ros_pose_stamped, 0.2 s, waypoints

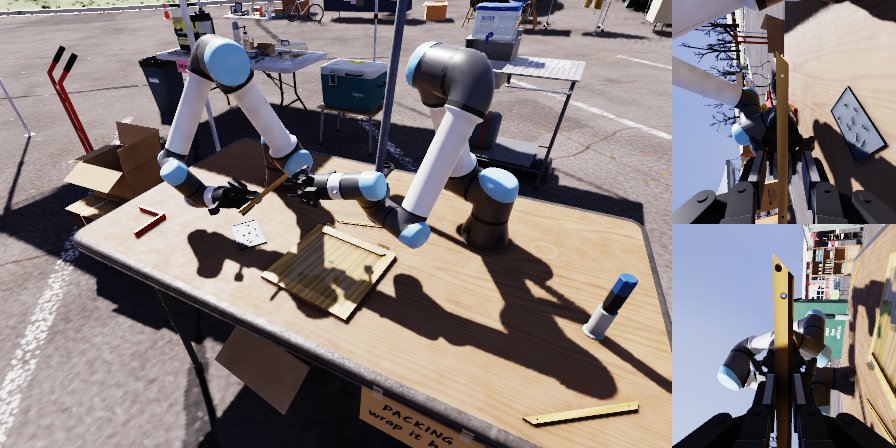R 432 -242 189, -1 97 26, 0 26 -97, 13. L 369 -133 217, 0 -96 -27, 0 27 -96, 30. Camera 1122 430 773, -70 -39 -60, -47 88 -3
right_pose: {position: {x: 0.4324, y: -0.2417, z: 0.1892}, orientation: {x: -0.610, y: -0.003, z: 0.004, w: 0.792}}
right_gripper: {position: 0.0128}
left_pose: {position: {x: 0.3688, y: -0.1335, z: 0.2174}, orientation: {x: -0.001, y: -0.797, z: 0.604, w: 0.001}}
left_gripper: {position: 0.0300}

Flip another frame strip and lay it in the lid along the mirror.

right_pose: {position: {x: 0.4310, y: -0.2221, z: 0.1932}, orientation: {x: -0.609, y: 0.000, z: 0.003, w: 0.793}}
right_gripper: {position: 0.0080}
left_pose: {position: {x: 0.3681, y: -0.1406, z: 0.2154}, orientation: {x: -0.003, y: -0.797, z: 0.605, w: 0.001}}
